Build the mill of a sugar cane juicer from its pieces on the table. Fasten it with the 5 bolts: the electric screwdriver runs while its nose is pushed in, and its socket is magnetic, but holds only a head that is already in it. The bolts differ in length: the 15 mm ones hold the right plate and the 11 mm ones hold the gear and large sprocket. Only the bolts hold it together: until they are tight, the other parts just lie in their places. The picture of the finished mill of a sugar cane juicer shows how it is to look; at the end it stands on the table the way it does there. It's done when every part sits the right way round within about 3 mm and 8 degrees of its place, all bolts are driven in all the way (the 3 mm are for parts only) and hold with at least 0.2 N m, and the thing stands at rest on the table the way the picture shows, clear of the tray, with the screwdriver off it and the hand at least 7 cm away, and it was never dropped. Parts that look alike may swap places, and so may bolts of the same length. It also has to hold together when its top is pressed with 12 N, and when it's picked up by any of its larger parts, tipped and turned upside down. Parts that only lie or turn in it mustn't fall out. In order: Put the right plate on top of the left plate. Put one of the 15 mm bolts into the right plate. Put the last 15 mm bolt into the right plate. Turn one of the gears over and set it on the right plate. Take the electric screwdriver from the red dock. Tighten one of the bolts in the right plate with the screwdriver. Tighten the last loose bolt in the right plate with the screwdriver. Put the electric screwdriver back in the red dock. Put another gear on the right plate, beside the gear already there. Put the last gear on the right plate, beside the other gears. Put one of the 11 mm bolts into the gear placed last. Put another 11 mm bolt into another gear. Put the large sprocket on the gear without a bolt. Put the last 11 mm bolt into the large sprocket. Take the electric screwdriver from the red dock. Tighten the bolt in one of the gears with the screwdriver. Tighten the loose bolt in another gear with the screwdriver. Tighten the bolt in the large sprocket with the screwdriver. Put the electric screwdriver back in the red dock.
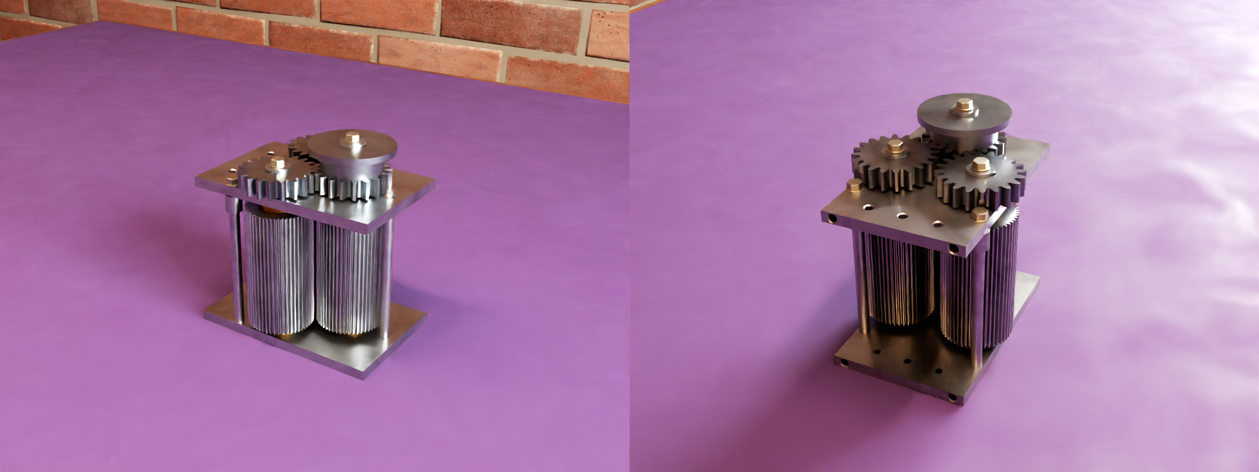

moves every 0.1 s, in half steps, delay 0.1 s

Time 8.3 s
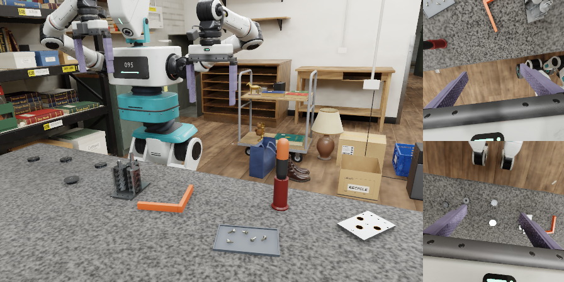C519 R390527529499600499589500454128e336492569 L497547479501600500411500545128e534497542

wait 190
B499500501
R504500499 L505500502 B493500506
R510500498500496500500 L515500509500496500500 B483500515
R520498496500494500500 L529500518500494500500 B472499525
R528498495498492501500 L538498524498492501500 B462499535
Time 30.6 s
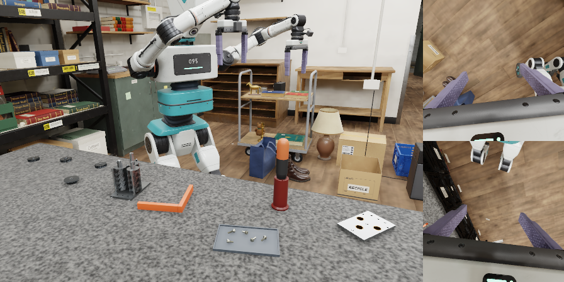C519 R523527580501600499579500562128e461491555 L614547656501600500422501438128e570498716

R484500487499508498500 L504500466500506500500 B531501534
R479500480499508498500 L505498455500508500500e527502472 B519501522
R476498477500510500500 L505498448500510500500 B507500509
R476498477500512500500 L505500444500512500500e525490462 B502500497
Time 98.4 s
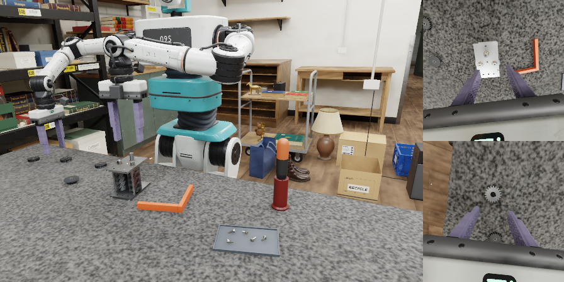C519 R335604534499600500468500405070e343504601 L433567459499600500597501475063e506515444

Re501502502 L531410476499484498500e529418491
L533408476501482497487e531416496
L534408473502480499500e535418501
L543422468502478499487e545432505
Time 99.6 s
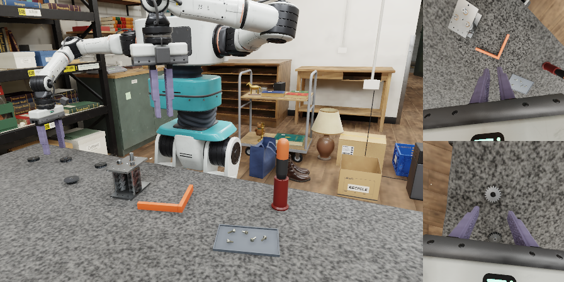C519 R335604534499600500468500405070e343504601 L466547431499600500593501537019e539491444

L553568450500470500500
L555570450500470500500
L552570453500470500500
L553572455497470499500
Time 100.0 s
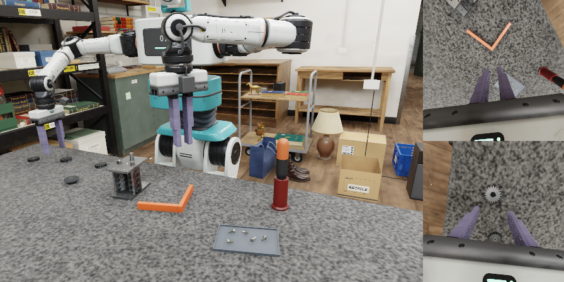C519 R335604534499600500468500405070e343504601 L478563420499600500582500558019e549499446

L554572457497470499500e529518512
L556572458500470500500
L557572455500470500500
L556572456498470501500
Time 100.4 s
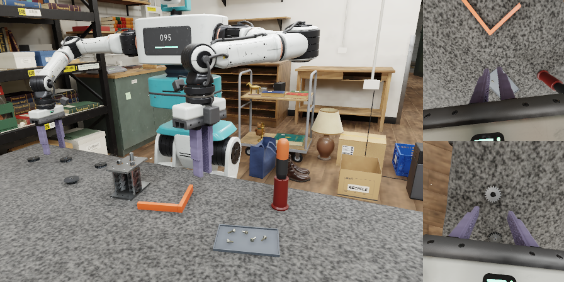C519 R335604534499600500468500405070e342503601 L490579410500600500566500575019e555504448

L554570457498470501500
L548560463500474500500
L536544471499482498500
L522526480497488499500
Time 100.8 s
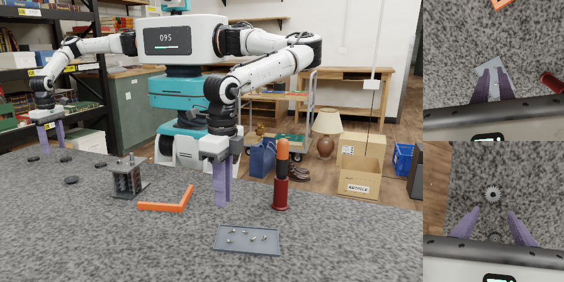C519 R335604534499600500468500405070e342504601 L502593401500600500549500587019e558509450

L510510492
hold
hold
hold
hold
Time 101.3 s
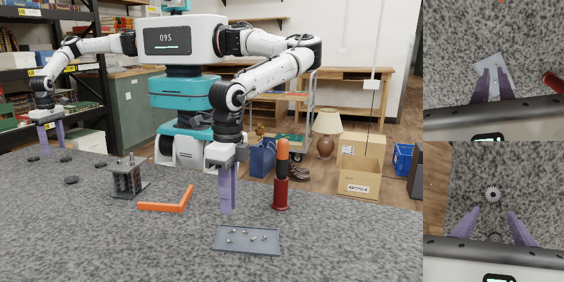C519 R335604534499600500468500405070e342504601 L503595400500600499546501589019e558510450

hold
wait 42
L502504499501492497500
L505508502502478495500
L509512505502462488500
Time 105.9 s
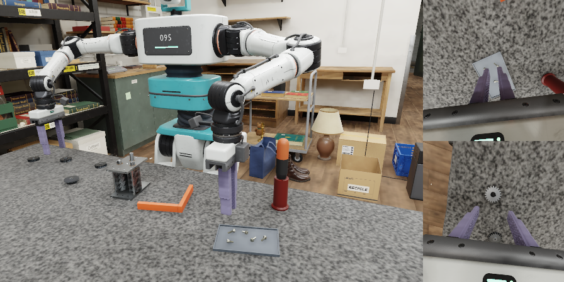C519 R335604534499600500468500405070e342504601 L504596400501600500542500591019e557510450

L514516507502448484500
L514518507501442480500
L516520507498440479500
L514516507496444480500
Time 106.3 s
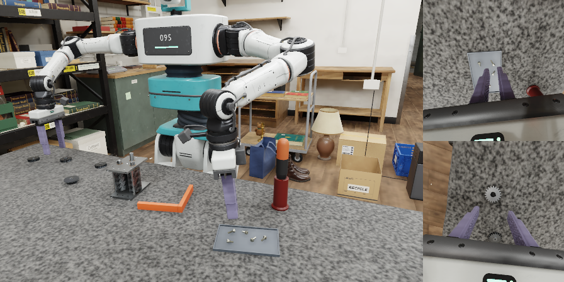C519 R335604534499600500468500405070e342504601 L507599401513599503503496600019e553512448

L513514506495454483500
L508518503497468488500
L504526500500482494500e483506494
L503522501499492496500
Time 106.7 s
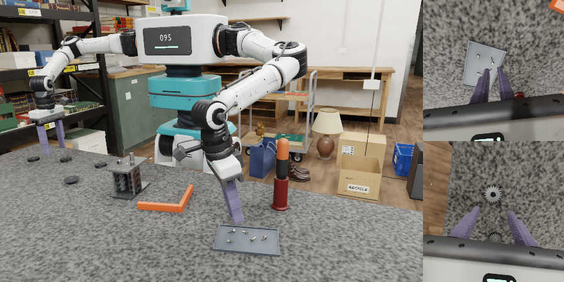C519 R335604534499600500468500405070e342504601 L510603402523597507473500596019e548515447

L500510500
hold
hold
hold
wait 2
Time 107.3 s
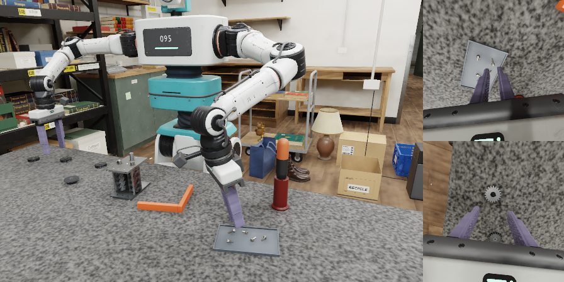C519 R335604534499600500468500405070e343504601 L510606402523597507471501596019e547515446

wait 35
L500506500
L500514500500502500500
L500522500
L500522500
L498518501
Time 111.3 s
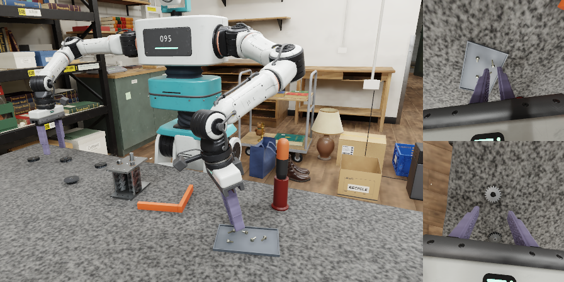C519 R335604534499600500468500405070e343504601 L510608402524597506471501596019e546516446

L500512500
L500508500
hold
hold
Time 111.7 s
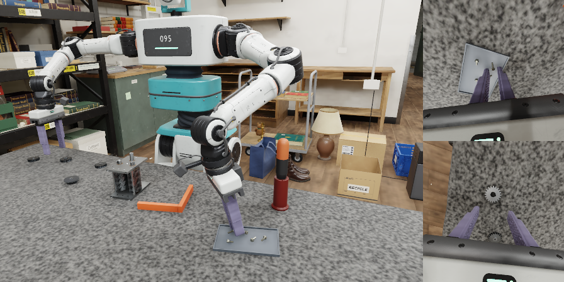C519 R335604534499600500468500405070e343504601 L510611402524597506471501596019e545518446

L499502498500500500481
hold
hold
hold
hold
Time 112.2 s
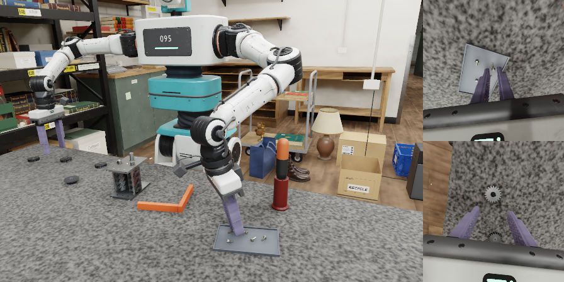C519 R335604534499600500468500405070e343504601 L510611402524597507471500596009e545518446

hold
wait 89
L498488501
L496470501501498502500
L486462508502490506500
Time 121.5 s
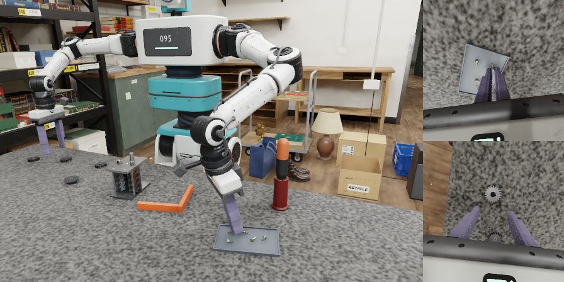C519 R335604534499600500468500405070e343504601 L510611402524597506471501596008e545517446

L471464518506480510500
L454466530511470517500
L438464538515458522500
L428462546520450522500e503494501
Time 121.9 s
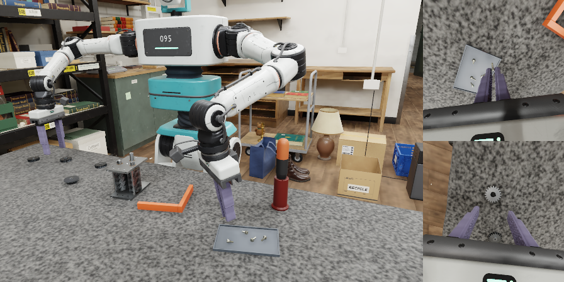C519 R335604534499600500468500405070e343504601 L504602406514598513458494591008e547515447

L425460550524448523500
L424458548528448521500
L426458545532448520500
L423456544535450516500
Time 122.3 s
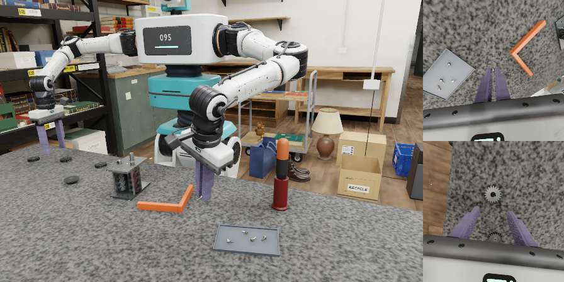C519 R335604534499600500468500405070e342503601 L488594416490595531430471566008e548515447

L423454544538452515500
L421452545541454511500e493506499
L420452543543456511500
L422452542545458510500
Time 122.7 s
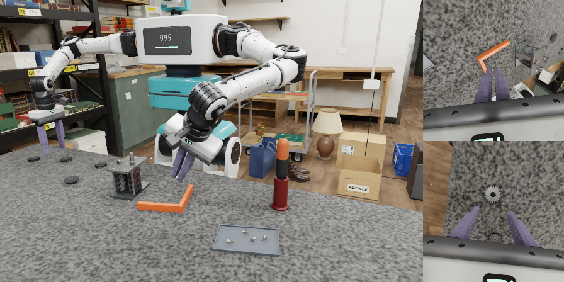C519 R335604534499600500468500405070e342504601 L471584426466581548417450525008e547517447

L427454543549460508500
L427458543552464505500
L427464544553468504500
L427470544555470504500e483528505
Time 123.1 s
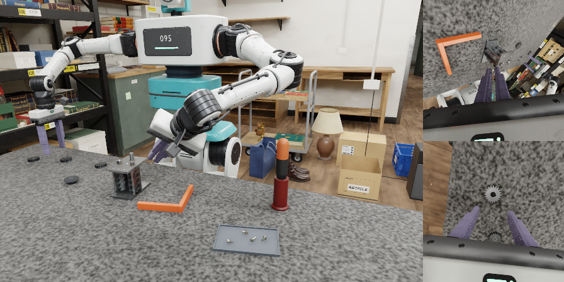C519 R335604534499600500468500405070e343504601 L455574436446559560418446480008e544521447

L428474542557472503500
L430484539558478500500e467558515
L430496539558482500500e457582526
L430508539558486500500e448588536
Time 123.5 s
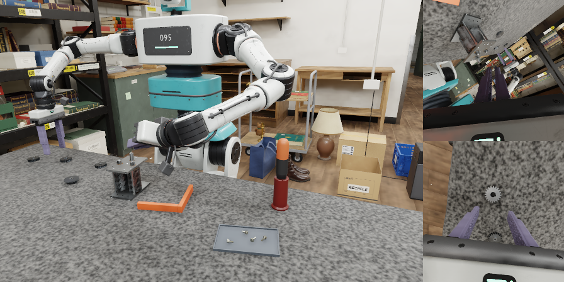C519 R335604534499600500468500405070e342504601 L439568446433531567427462444008e539530449

L433518538558488500500e438586544
L444522533552492501500e440572544
L455518527539496499500e448552536
L466518522523498499500
